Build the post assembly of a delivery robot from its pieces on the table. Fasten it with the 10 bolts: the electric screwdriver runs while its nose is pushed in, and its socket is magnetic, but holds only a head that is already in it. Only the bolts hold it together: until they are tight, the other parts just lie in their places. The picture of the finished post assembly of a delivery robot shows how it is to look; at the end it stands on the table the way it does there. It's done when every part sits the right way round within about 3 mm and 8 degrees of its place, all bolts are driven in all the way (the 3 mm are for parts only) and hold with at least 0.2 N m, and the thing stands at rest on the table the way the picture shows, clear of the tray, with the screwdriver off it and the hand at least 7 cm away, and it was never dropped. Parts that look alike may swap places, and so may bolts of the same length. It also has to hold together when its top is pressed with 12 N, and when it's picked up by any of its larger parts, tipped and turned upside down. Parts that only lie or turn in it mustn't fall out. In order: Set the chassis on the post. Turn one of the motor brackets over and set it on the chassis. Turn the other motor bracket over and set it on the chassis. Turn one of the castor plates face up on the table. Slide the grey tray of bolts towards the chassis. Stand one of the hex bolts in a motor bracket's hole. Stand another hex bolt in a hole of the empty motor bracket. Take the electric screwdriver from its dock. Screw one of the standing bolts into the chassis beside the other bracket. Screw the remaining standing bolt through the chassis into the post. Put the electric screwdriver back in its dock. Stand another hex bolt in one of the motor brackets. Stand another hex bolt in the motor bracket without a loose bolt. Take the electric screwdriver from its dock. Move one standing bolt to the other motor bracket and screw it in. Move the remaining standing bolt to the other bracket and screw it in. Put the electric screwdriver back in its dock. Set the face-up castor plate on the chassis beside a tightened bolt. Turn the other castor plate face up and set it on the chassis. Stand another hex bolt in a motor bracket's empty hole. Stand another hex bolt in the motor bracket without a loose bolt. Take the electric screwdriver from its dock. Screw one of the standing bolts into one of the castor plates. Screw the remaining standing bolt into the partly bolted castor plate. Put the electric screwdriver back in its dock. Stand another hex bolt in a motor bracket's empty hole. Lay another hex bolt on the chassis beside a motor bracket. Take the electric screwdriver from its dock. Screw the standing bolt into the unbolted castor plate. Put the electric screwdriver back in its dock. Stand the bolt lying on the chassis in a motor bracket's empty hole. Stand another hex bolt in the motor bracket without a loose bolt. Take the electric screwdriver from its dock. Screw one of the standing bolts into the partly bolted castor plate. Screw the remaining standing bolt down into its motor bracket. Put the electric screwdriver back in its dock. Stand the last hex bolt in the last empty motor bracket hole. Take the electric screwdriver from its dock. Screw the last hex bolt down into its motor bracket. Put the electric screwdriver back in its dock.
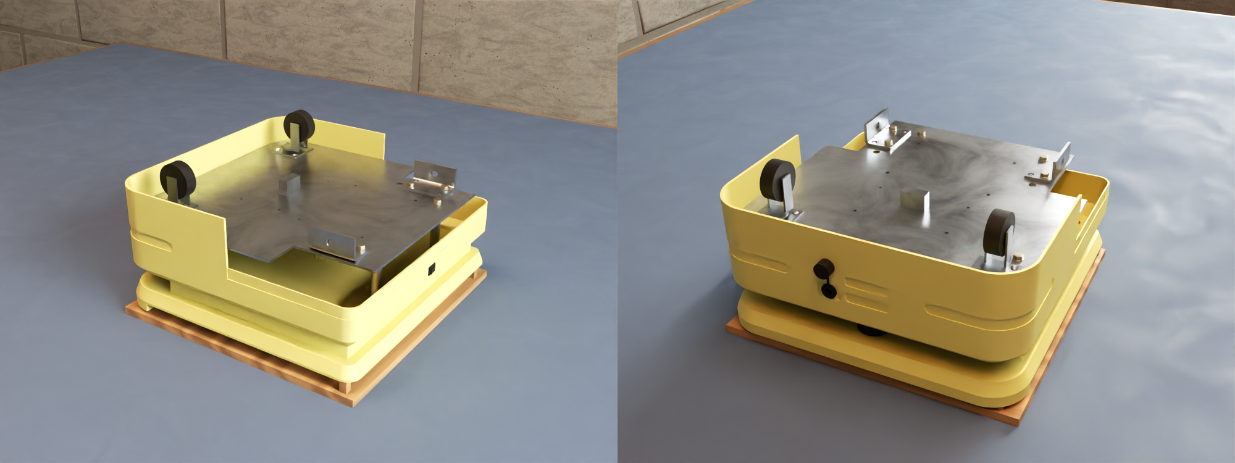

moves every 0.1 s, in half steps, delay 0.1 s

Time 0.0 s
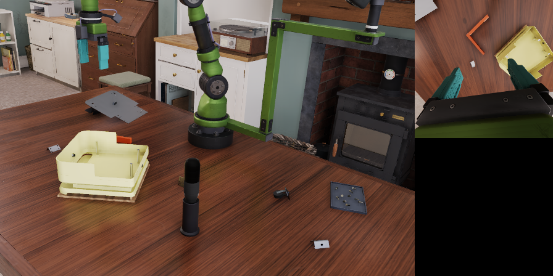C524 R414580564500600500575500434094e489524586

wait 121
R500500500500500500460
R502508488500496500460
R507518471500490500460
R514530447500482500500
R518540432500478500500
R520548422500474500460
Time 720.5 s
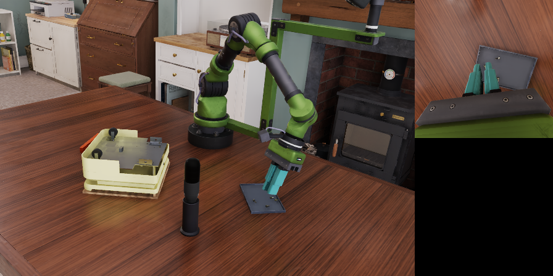C524 R548641480469593482449499586011e529542542

R493530495
R498516499
R500504500
hold
hold
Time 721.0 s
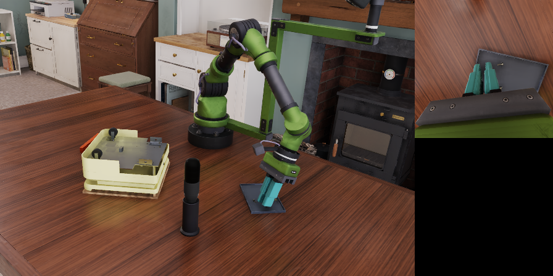C524 R546648479469593482449499586011e530545539

hold
R500502500
R500506500
R500508500
R500508500
R500506500
R500506500
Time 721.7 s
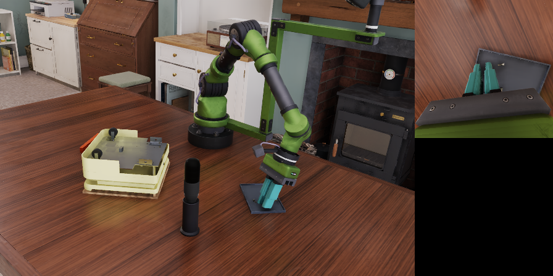C524 R546650479469593482449499586011e530546539

R500506500
R500506500
R500506500
R500506500
R500500500
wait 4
R500500500500500500490
hold
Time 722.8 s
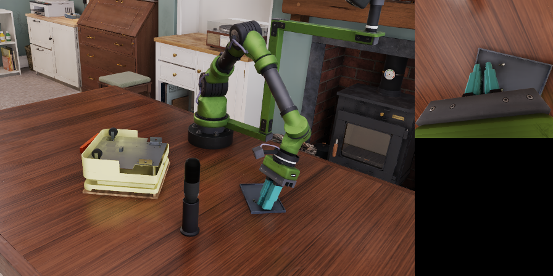C524 R546651479469593482449499586011e530547538

hold
hold
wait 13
R497490501499502502500
R493468502500504504500
R476452506501508509500
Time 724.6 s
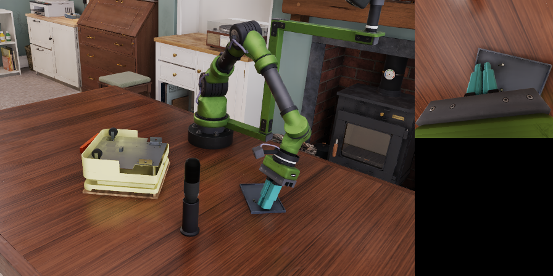C524 R546650479468593482450499586006e530546539

R446444513501514515500
R419446520500520523500
R406452521501522526500
R401458524500524528500
R399462523497522529500
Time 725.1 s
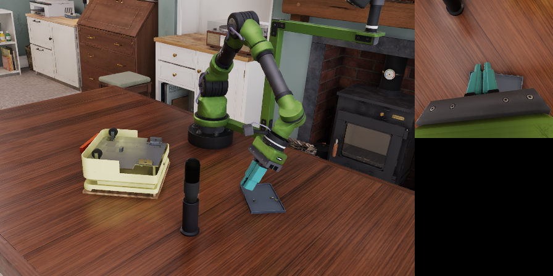C524 R530637483453587488462493592006e528540545

R400464526495520528500
R400464526495520528500
R398466525495520528500
R399468523495520530500
R400470526493520529500
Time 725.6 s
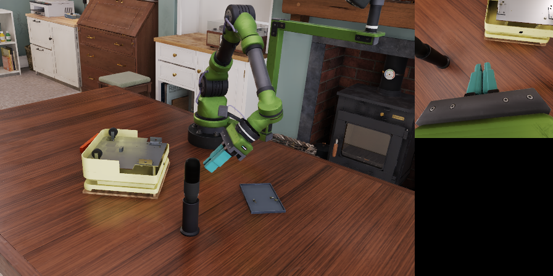C524 R504627490431572496483489598006e526536549

R400470526491518529500
R398470525490516531500
R401472524490514531500
R408480522491512529500
R419492520492512527500
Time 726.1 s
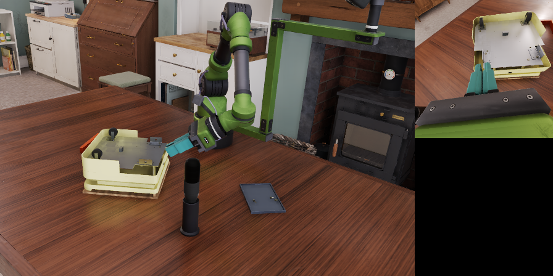C524 R477619497414551504501495600006e523535550

R443506514495508519500
R473520509496504509500
R493522502
R501514498
hold
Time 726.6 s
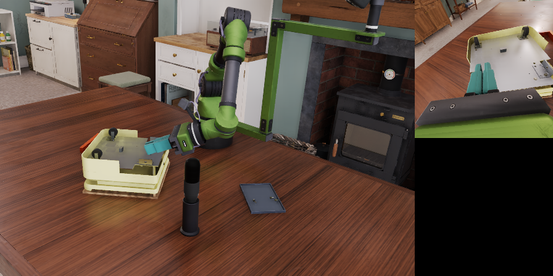C524 R464621500408538507508500600006e523539545

hold
hold
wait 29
R501504503
R500506504
R500508504
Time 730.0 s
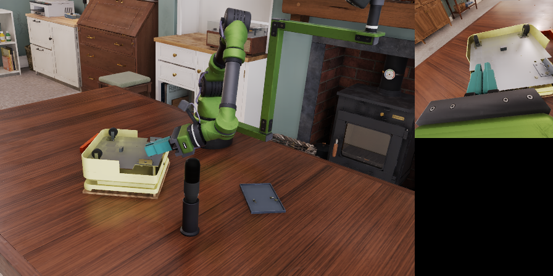C524 R464622500408539507508500600006e523539544

R499510502
R500510500
R500508500
R500508500
R500510500
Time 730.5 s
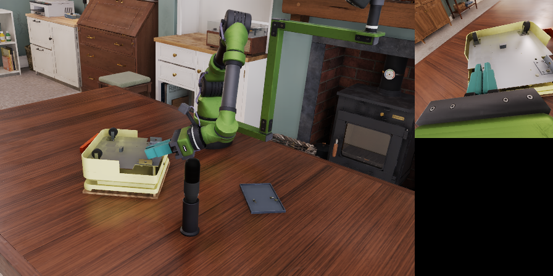C524 R464624500408539507508500600006e523540543

R500510500
R502508501
R503508499
R503508499
R502506501
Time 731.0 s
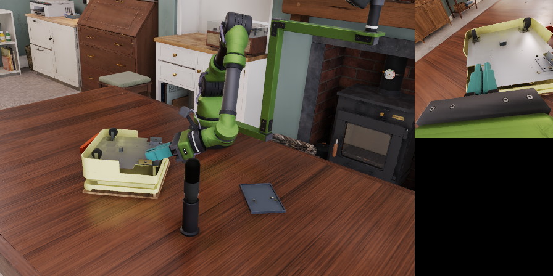C524 R465627500408539507508500600006e524541542

hold
R502504501
R502506501
R500500500500500500500
hold
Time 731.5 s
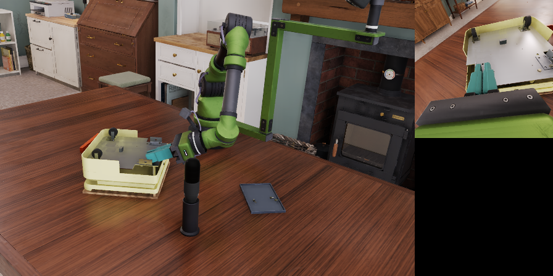C524 R465627500408538507508501600006e524542541

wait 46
R500500500500500500514
R500500500500500500503
hold
hold
R499498502
R505486504
R514466503
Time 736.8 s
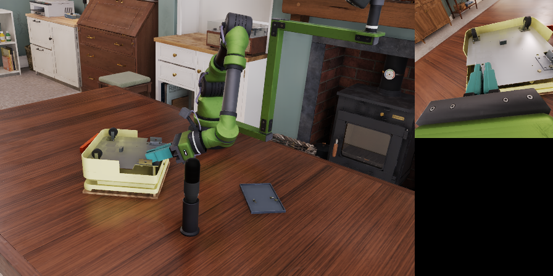C524 R465627500408538507508501600008e524542541

R532462502496504494500
R551476496489510485500
R566492489483514476500
R575504484482518474500
R577510483482520474500
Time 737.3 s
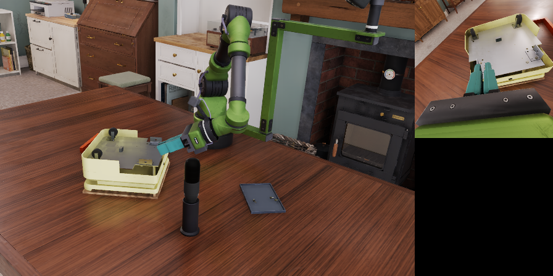C524 R475621500413548509514507599008e524537548

R577514483484520475500
R577514483484522475500
R577516483484522475500
R577516483486524475500
R580516482488524476500
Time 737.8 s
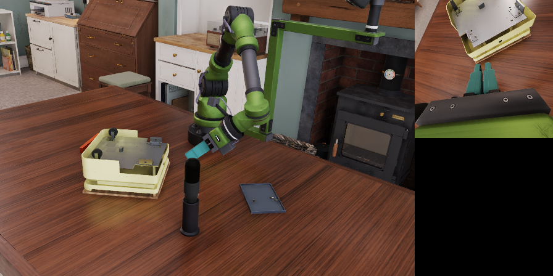C524 R496624495429568515535516592008e525537547

R580516482490526477500
R579514484490526475500
R579516484490526475500
R580516482492528477500
R580516482493528478500
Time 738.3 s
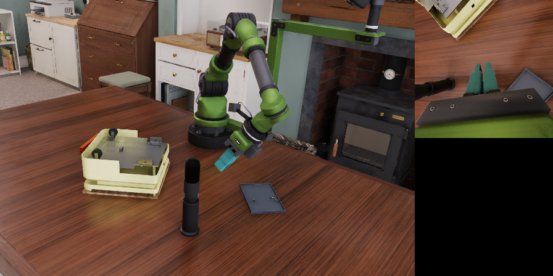C524 R517628490450584522559514579008e527541542

R577516483496528477500
R572516485497528480500
R565516487498526482500
R552514488499520485500
R536512490498514489500
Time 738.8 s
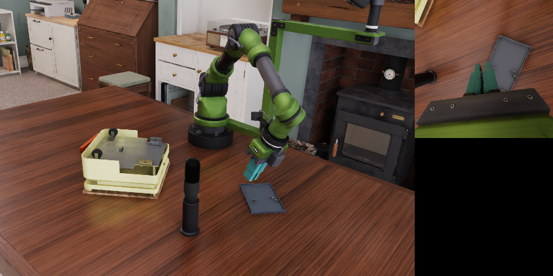C524 R537632486473592529579504561008e528548536

R519508495498508493500
hold
R500500500
hold
hold
hold
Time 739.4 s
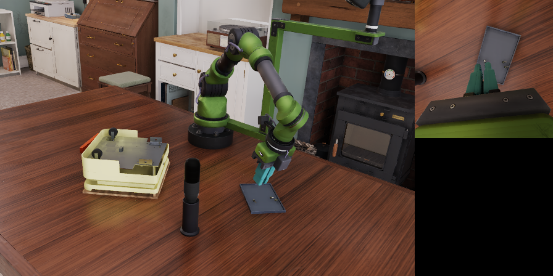C524 R542634485480593530583500555008e528550535

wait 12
R499508504
R493524512
R488542519
R485554522500498500500
R486554518
R491544512
